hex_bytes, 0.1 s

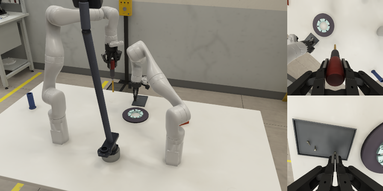R -43 949 1633, -5 100 0, -4 0 -100, 2. L -184 636 1510, 0 100 1, -81 0 -59, 34. Camera 991, 1 49 87, 100 -2 0

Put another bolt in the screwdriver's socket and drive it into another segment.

7FA80B7B68007AD704FFF8007FF800800800800B74
